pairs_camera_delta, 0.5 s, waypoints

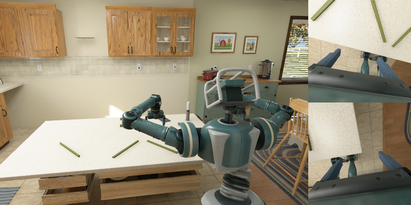R 620 148 1461, 0 96 28, 98 -5 18, 110. L 8 176 1366, 0 96 28, 98 -5 18, 109. Base. Camera 1568, 0 -96 -29

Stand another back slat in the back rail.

R: position x=+1 y=+0 z=+0 | L: position x=+1 y=+0 z=+0 | base forward=+1 left=+6 turn_left=-0.1
